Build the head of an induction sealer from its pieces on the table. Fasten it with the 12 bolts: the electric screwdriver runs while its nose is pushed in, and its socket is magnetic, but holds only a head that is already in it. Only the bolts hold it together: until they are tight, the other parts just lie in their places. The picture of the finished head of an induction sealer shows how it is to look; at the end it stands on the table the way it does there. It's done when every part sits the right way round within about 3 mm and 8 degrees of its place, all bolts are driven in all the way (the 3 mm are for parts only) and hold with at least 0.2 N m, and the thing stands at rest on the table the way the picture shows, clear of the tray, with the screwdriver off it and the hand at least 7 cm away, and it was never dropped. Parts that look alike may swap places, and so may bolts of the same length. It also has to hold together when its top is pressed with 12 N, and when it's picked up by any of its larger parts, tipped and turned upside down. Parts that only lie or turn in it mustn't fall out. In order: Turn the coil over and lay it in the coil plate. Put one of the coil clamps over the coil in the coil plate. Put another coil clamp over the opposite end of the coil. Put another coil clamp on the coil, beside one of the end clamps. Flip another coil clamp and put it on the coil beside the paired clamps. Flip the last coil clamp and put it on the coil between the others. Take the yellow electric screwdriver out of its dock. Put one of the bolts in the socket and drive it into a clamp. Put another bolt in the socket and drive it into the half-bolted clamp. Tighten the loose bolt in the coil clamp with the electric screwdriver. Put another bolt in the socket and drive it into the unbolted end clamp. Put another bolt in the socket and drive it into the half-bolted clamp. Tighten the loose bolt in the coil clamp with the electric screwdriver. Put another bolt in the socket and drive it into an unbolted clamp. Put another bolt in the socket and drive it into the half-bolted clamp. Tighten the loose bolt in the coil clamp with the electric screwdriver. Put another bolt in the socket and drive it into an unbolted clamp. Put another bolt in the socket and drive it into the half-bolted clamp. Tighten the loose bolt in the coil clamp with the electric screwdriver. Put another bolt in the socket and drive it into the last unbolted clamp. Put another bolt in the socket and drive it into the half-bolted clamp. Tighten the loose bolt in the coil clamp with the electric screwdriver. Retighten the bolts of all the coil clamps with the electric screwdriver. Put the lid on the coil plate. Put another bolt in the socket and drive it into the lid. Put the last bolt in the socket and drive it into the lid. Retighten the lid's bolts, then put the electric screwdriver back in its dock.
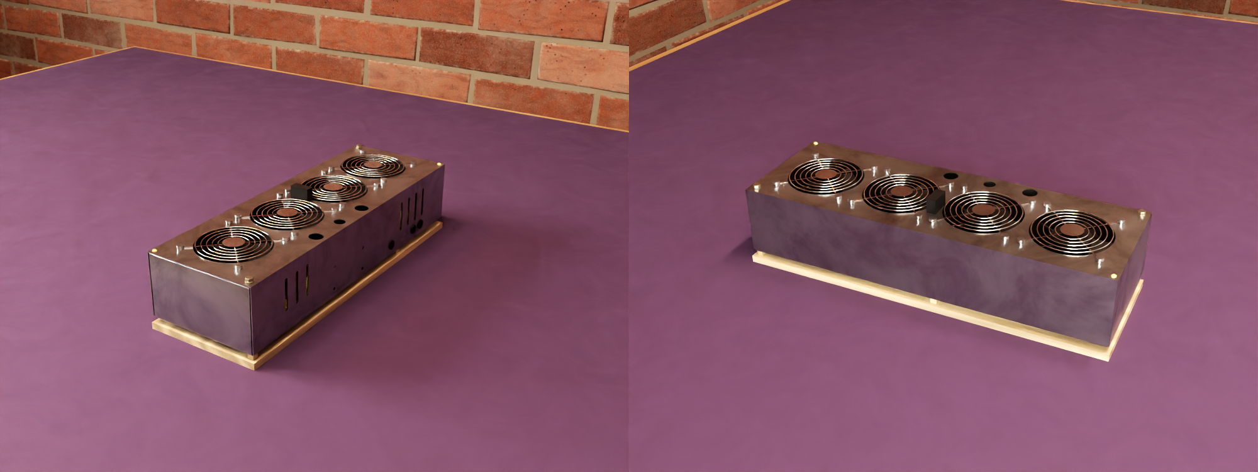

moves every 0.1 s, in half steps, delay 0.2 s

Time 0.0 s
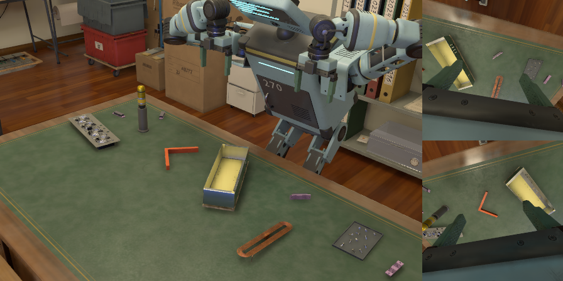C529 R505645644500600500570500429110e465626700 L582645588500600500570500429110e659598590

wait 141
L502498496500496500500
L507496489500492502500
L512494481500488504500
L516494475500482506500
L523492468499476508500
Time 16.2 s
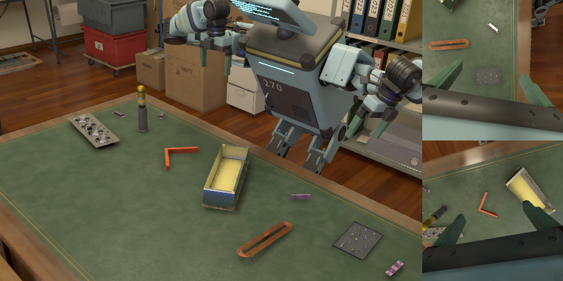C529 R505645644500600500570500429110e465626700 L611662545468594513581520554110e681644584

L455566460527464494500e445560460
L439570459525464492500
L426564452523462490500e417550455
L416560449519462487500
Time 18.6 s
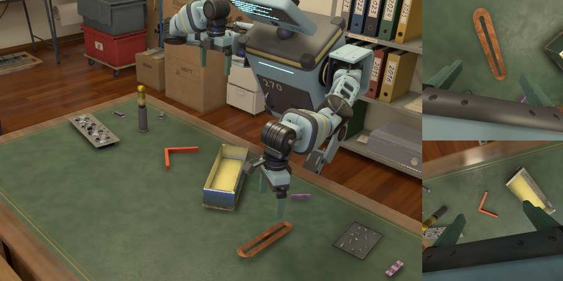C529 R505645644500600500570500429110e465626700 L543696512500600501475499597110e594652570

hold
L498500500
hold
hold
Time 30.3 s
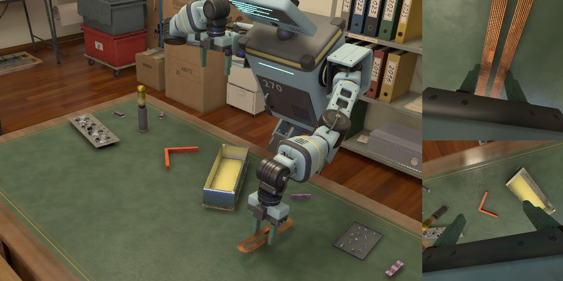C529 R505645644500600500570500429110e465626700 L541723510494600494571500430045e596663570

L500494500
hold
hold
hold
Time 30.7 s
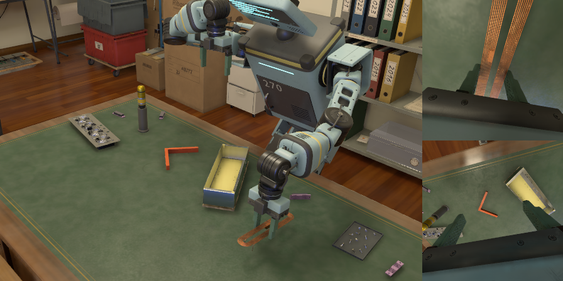C529 R505645644500600500570500429110e465626700 L541720510494600494571500430045e597663570

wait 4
R498504498500502500500
R485522491500512498500
R458558477500532498500e483526517
R428600468500550498500e476540530
R410624471500558500500 Le506500496
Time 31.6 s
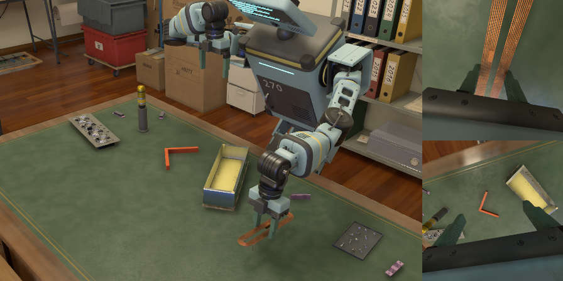C529 R500651642501600500561500421110e463629702 L541720510494600494571500430045e596662570

R411626481500554502500e475554536 L502504500500500500500
R434592493498540504500 L498490498e500490502
R466554501500522502500
R490512499
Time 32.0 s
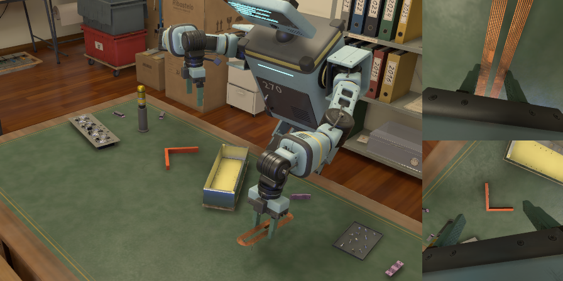C529 R483676638500600501528501404110e459639709 L541721510495600494571500430045e598663569

hold
hold
hold
hold
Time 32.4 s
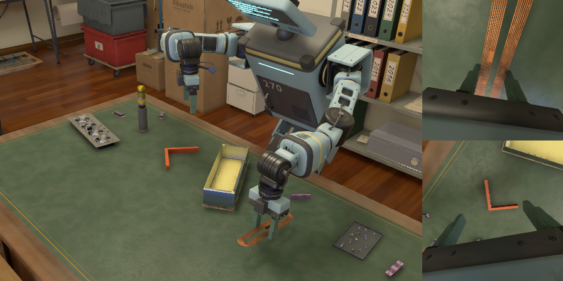C529 R482678638500600500525500403110e458639710 L541720510494600494571500430045e597662569

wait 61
R498500496498504498460 L498496504502504502500
R497500486496510496460 L493490510502508504500
R495500467495520492460 L484480521503518508500
R490500443491534483460 L473468540509532515500
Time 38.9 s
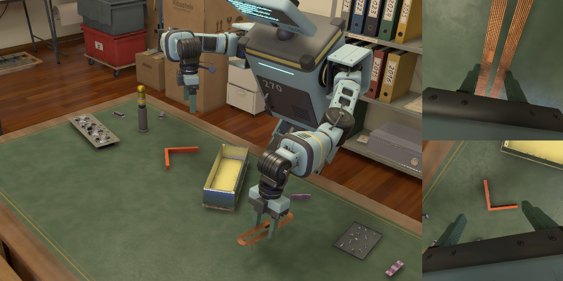C529 R481678637501600499523499403099e458639710 L540720511493600494570501429045e598662569

R488498425490546475460 L466456555510544521500
R486498417488558469463 L457444567510552527500
R490498423491564463500 L452436574507556533500
R493502439493564459500 L450432576505558537500
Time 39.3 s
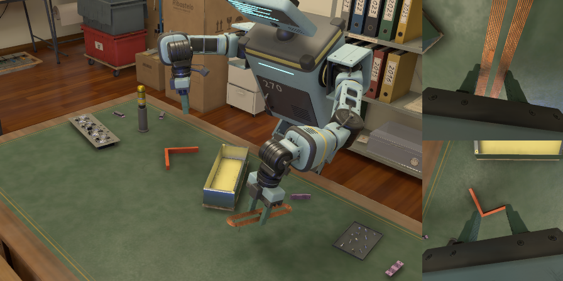C529 R479677622516598489488491401034e461642703 L533710522478597505543514411045e606663567

R495504458497564458500 L450432576503558538500
R500506472502562454500 L452430578501556540500e516502499
R502506480504560452500 L452434580497554542500
R503506482506558450500 L450438580494554546500
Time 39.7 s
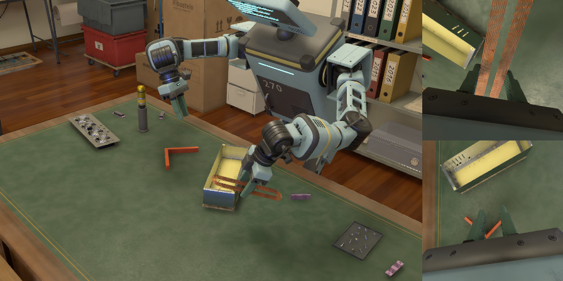C529 R477678612538589474442501419026e461648701 L523695539457588521497522402045e611664566

R503508484510556447500 L450448580492552550500
R503504484514554443500 L448450580488550553500
R503504484519550441500 L450456580484548555500e502532506
R501502484521546439500 L452458580481544559500
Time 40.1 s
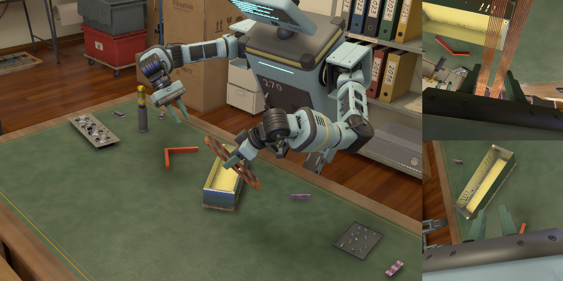C529 R478680608556572459420534451026e460656705 L512683557439571536454506411045e612669567

R501502484523542438500 L454458581481540561500
R501500484523538436500 L452456578479538563500
R501504486527532436500 L454460573477532560500
R499502486529528434500 L461466565478524554500
